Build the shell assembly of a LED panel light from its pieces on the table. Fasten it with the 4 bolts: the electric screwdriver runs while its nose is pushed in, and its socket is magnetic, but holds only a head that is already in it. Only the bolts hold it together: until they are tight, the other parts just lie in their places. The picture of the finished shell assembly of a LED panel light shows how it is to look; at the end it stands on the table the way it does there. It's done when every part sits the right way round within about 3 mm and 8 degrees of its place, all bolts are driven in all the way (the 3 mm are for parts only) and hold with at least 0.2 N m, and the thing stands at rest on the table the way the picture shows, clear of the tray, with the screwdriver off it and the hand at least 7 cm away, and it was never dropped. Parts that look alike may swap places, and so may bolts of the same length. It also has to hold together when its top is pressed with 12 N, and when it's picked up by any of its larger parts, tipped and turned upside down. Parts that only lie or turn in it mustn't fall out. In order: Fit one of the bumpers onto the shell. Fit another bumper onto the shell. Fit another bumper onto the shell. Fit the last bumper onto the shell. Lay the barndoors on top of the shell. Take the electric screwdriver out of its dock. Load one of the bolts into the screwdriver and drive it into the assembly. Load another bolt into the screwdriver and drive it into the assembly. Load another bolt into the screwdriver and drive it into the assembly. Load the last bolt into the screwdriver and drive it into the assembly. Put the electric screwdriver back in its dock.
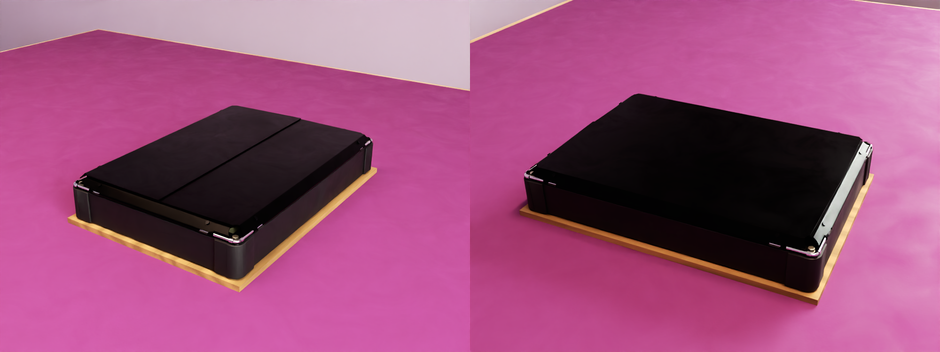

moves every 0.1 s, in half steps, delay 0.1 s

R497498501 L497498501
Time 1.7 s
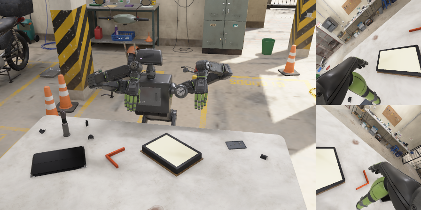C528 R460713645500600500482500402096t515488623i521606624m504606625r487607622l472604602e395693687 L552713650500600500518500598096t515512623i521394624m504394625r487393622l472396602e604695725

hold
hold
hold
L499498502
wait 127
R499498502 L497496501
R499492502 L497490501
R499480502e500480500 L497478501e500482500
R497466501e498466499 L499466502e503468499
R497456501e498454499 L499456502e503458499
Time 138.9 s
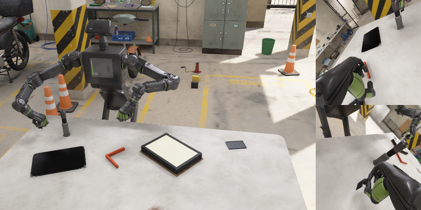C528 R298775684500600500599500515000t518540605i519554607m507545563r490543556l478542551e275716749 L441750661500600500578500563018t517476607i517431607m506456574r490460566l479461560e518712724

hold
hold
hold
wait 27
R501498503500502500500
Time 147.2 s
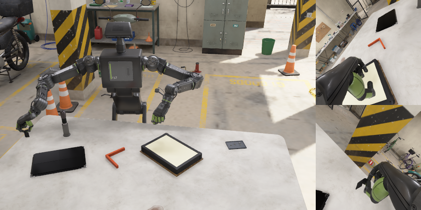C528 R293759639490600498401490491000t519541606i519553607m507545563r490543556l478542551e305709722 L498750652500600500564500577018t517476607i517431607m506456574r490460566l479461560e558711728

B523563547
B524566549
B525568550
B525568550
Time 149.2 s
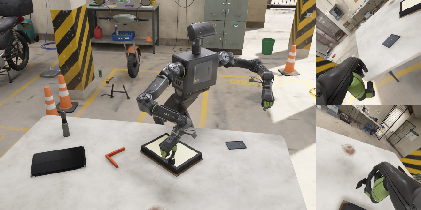C528 R507758570493599492423490437000t519541606i519553607m507545563r490543556l478542551e473708645 L670750696500600500510500599018t517476607i517431607m506456574r490460566l479461560e677711794

hold
hold
hold
hold
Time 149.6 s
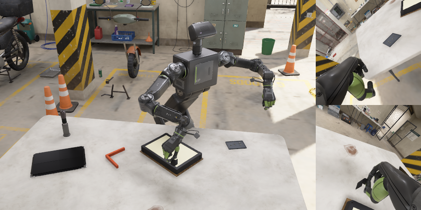C528 R509758570494599492423490436000t519541606i519553607m507545563r490543556l478542551e476709644 L670750697501600500510500600018t517476607i517431607m506456574r490460566l479461560e679711796

hold
hold
hold
hold
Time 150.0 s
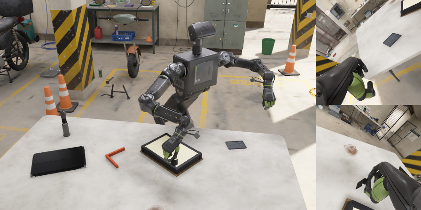C528 R509758570494599492423490436000t519541606i519553607m507545563r490543556l478542551e476709644 L671750697500600500510500600018t517476607i517431607m506456574r490460566l479461560e679711795

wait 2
R501500503
R503508502
R506520502t501505498
R511534502
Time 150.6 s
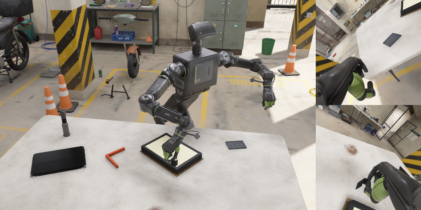C528 R509760570494599492423490436000t519541606i519553607m507545563r490543556l478542551e477709644 L671750697500600500510500600018t517476607i517431607m506456574r490460566l479461560e679711795

R515544503
R512538503
R509524504
R503510502
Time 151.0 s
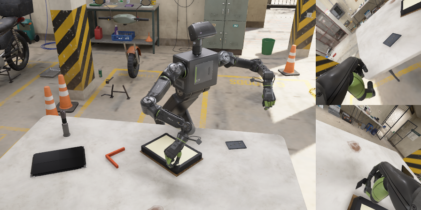C528 R512768570494599492423490436000t519541606i519554607m507545563r490543556l478542551e479713644 L671750697500600500510500600018t517476607i517431607m506456574r490460566l479461560e679711795

hold
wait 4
R498500503
R488514511
R478532519
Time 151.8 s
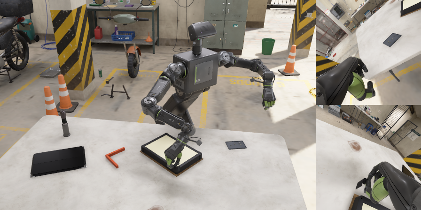C528 R512769570494599492423490436000t519541606i519554607m507545563r490543556l478542551e480714644 L671750697500600500510500600018t517476607i517431607m506456574r490460566l479461560e679711795

R483534522
R495524521
R506516519
R509510518
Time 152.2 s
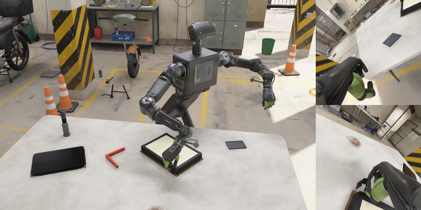C528 R510776574494599492423490436000t519541606i519554607m507545563r490543556l478542551e477715646 L670750697500600500510500600018t517476607i517431607m506456574r490460566l479461560e679711795

R510504517
R509502516t501504497
R507500515
R508500513
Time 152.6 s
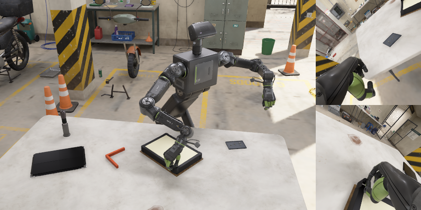C528 R512778577494599492423490436000t519541606i519554607m507545563r490543556l478542551e477716646 L671750697500600500510500600018t517476607i517431607m506456574r490460566l479461560e679711795

R507498507
R507500505501500498500t500503498i500497498
R505498503508500491500t500501499i500499499
R505498503518498481500t500499500i500501500
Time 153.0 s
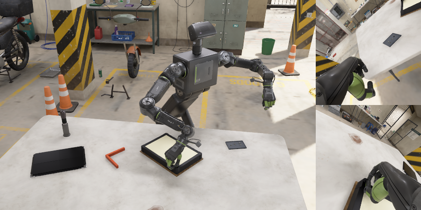C528 R513778579494600492423491436000t519541605i519554607m507545563r490543556l478542551e477716646 L671750697500600500510500600018t517476607i517431607m506456574r490460566l479461560e679711795

R503498502523496477500t500497500i500503500
R503500502523496477500t500499500i500501500
R502500501522498474500t500498500i500502500
R501502503522498474500t500495500i500504500m500500501e494488498
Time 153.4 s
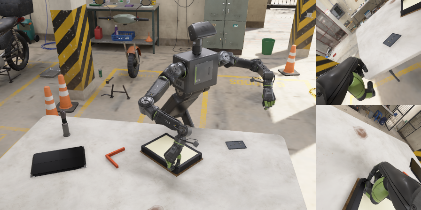C528 R515779580509599507425512435000t518539605i519557607m507545563r490543556l478542551e476715647 L670750697500600500510500600018t517476607i517431607m506456574r490460566l479461560e679711795

R502504504521496476500t500492502i499507500m500499505r500499502l500499501
R502502504521496476500t500494501i499506500m500500506r500498506l501498505
R502500504521496476500t499492501i499505500m500500506r500499505l500499504
R501498503520496477500t499492501i499504501m500500506r500499506l500499505
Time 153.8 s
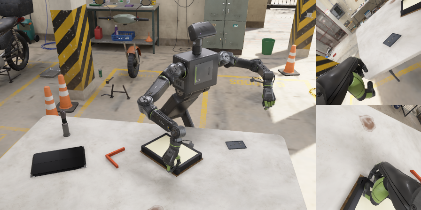C528 R516779581527593524431536438006t518533606i518563607m507544567r490542558l479540553e475713646 L671750697500600500510500600018t517476607i517431607m506456574r490460566l479461560e679712795

R498496499513498485500t499495500i499503500r500499505l500499504
R498496496506500495500t499497500i499504500
R503496492504500498500m499500501r500499502l500500502
R511496488503500495500
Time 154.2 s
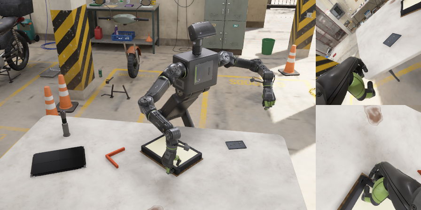C528 R516779581537586534437550441016t517526606i517568608m507544573r490541565l479539558e476713646 L671750697500600500510500600018t517476607i517431607m506456574r490460566l479461560e679712795

R522498481505500493500m500500501
R528498480506500495500
R524498490
R512498503
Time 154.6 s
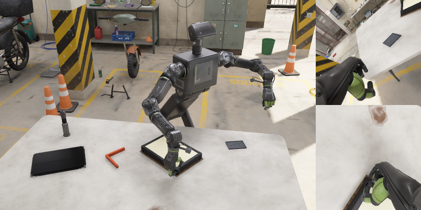C528 R521779577540583538439555443017t517525606i517570608m506544574r490540566l479539559e483715642 L671750697500600500510500600018t517476607i517431607m506456574r490460566l479461560e679712795

R502498511
R498498513
R500500510
R500500507
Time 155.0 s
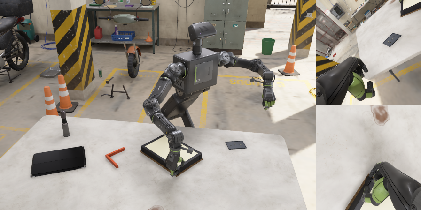C528 R522779578540583538439556443017t517525606i517570608m506544574r490540566l479539559e483715643 L670750697500600500510500600018t517476607i517431607m506456574r490460566l479461560e679711795

R498500506
Ri500499500
hold
Ri500499501
hold
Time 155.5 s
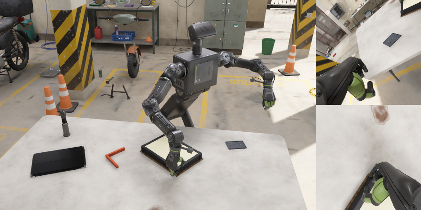C528 R522779578541583538439555443017t517525606i517570607m506544574r490540566l479539559e482715643 L671750697500600500510500600018t517476607i517431607m506456574r490460566l479461560e679711795

R499500504500500500500
hold
hold
hold
hold
Ri499500500
hold
hold
hold
hold
hold
hold
hold
Ri499500500
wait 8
Ri499501501
Rm499499500
hold
hold
Rm501500500
hold
hold
Ri499500500
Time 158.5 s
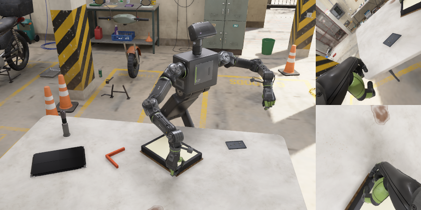C528 R522780578541583538439555443017t517525606i517570608m507543574r490540566l479539559e482716643 L671750697500600500510500600018t517476607i517431607m506456574r490460566l479461560e679711795

hold
Ri500499500
hold
hold
Rm499501500
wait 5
Ri499500499
hold
hold
Rm501500500
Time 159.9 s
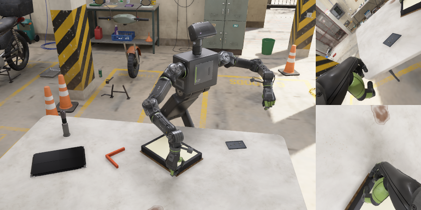C528 R522780578541583538439555443018t517525606i517570607m506544574r490540566l479539559e482716643 L671750697500600500510500600018t517476607i517431607m506456574r490460566l479461560e679711795

Ri499499500
hold
Rm500499501
hold
hold
R499498504
hold
Ri499499500
hold
hold
Rm500501500
hold
hold
Rm499500500
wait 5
Rm501500500
Ri499498501
hold
hold
hold
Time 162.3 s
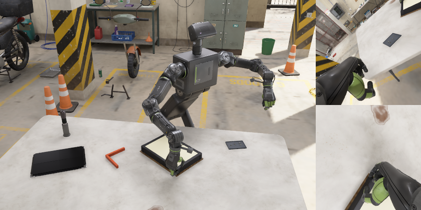C528 R522780578541583538439555443017t517525606i517569608m507544574r490540566l479539559e482715643 L671750697500600500510500600018t517476607i517431607m506456574r490460566l479461560e679711795

hold
Ri500500499
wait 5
Rm499500500
hold
hold
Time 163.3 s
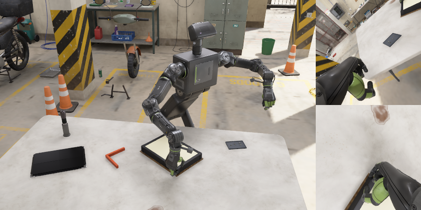C528 R522780578541583538439555443017t517525606i517569608m506544574r490540566l479539559e482716643 L671750697500600500510500600018t517476607i517431607m506456574r490460566l479461560e679711795

Ri499500500
hold
hold
hold
Rm501499500
hold
hold
hold
hold
Rm500501500
hold
Rm500501501
Ri499500500
hold
hold
Rm499500500
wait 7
Rm501499500
hold
hold
hold
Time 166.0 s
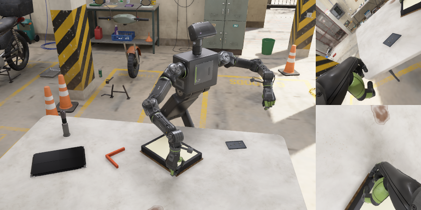C528 R522780578541583538439555443017t517525606i517569608m507543574r490540566l479539559e482716643 L671750697500600500510500600018t517476607i517431607m506456574r490460566l479461560e679711795

hold
Rm500501501
hold
hold
Rm499500500
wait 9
Rm501500500
hold
Ri499501500
hold
hold
hold
hold
Rm499501500
hold
Ri499500500
hold
Ri500499500
Rm500499501
hold
hold
hold
hold
Rm501500500
hold
hold
hold
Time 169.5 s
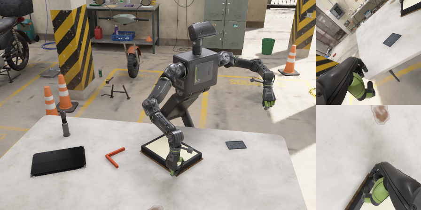C528 R522780578541583538439555443017t517525606i517569608m507543574r490540566l479539559e482716643 L671750697500600500510500600018t517476607i517431607m506456574r490460566l479461560e679711795

hold
hold
Rm499501500
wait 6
Rm500499500
Ri499500500
hold
hold
hold
hold
Ri499500501m501500500 Li500499500
L495500497
L491502489498498499500t500501500
R499498502 L481506475499496497500
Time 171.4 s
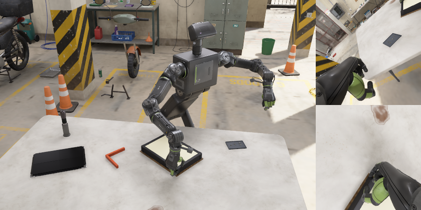C528 R522780578541583538439555443017t517525606i517570608m507543574r490540566l479539559e482716643 L670750696500600500509500600018t517476607i517430607m506456574r490460566l479461560e679712795

R498498499m499500500 L472508464501492496500i500499500
R497492493 L462508452499490494500
R498486492t500499500i499500499 L456510443497490493500t500501500
R503472492497496501500i500500499 L454512440497490493500
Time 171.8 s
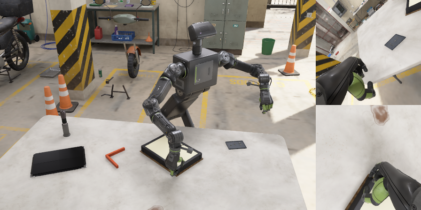C528 R522779577540583538439556443017t517525606i517570609m506543574r490540566l479539559e483715643 L664752687504600500503500600019t517477607i517429608m506456574r490460566l479461560e679719786

R508460496496492502500t500499500i500501499 L455514438497490493500i500499500
R518456505491482506500 L457514439497490493500
R526462518483472510500t500499500i500501500 L457516442497490493500t500501500
R535472526478462514500i500501500 L457516442497490493500
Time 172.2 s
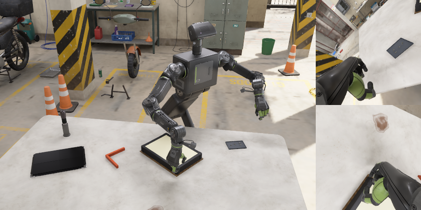C528 R524772577534586537444551435018t517524606i517570607m506543574r490540566l479539559e483713642 L654756673509600499496502600021t517478607i517428608m506456574r490460566l479461560e676728769

R538482533475454515500t500498500i500501500 L457516439497488493500i500499500
R543488537474452516500 L455516438497488493500
R542492538474452516500i500501500 L453516441497490493500t499501500
R543492537474452516500e489492505 L455516442498490492500
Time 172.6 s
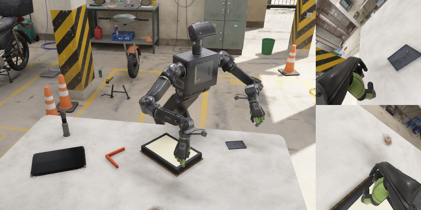C528 R532769583512595528465530411021t517522606i517571607m506543574r490540566l479539559e478712644 L645760659513599498488503599022t517478607i517427608m506456574r490460566l479461560e669734752

R543490537474452516500t500499500i500502500 L457516442497490493500
R543490537474452516500 L457516442497490493500
R544494542474452516500 L456516443497490493500
R541492540475454515500 L458512447497490493500
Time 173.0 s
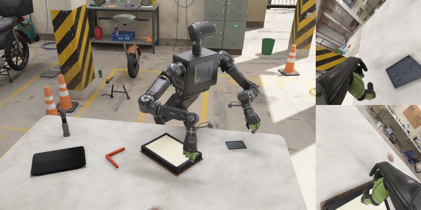C528 R540768590492599509497509400022t517521606i517573608m506543574r490540566l479539559e476711645 L635764646518598499480505598023t516479607i517427608m506456574r490460566l479461560e659737738

R538492536478456514500 L466508455499492494500
R530492528482466512500 L474506468498494496500
R518496520487478508500 L483506479497496498500
R509496511493488503500 L491502489
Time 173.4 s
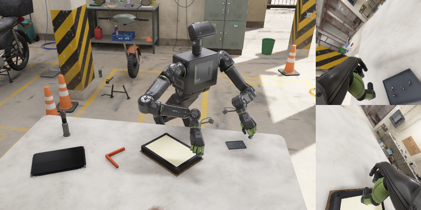C528 R547766596483598490525495403023t517521606i517574608m506543574r490540566l479539559e475712646 L628766637522598499475507597023t516479607i517427608m506456574r490460566l479461560e650737727

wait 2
R501498503 L501498503500500500500
hold
L501498503
B500497498
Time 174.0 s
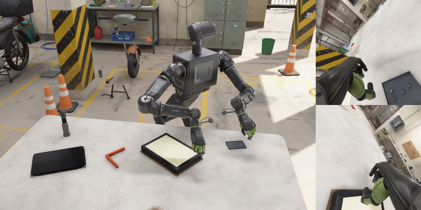C528 R548766596482598488529494404023t517521606i517574608m506543574r490540566l479539559e475712646 L628766636522597499475507596023t516479607i517427608m506456574r490460566l479461560e648738726

B500492494
B499485489
B499479484
B498474480
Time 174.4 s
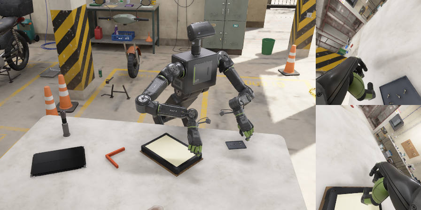C528 R541766595482598488526494404023t517521606i517574608m506543574r490540566l479539559e470712646 L622767632522598498477507597023t516479607i517427608m506456574r490460566l479461560e645738722

B498469476
B498463472
B497459469
B496454465
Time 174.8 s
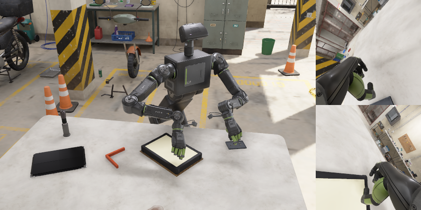C528 R517766589481598490519494402023t517521606i517574608m506543574r490540566l479539559e452712646 L600766620522598497484507599023t516479607i517427608m506456574r490460566l479461560e631738709

B496450462
B496447459
B496444457
B495441455
